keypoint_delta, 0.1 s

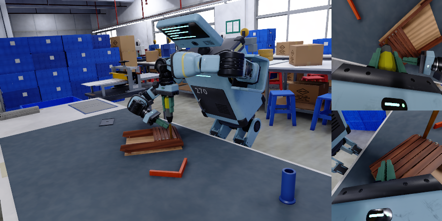R -31 441 1279, 80 49 -34, -39 0 -92, 3. L -10 305 1126, 0 100 -1, -67 1 75, 33. Base. Camera 513, -2 27 96, 100 8 0

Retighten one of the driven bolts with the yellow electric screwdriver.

R500503500502502505498502497 L499505499522499478480500525
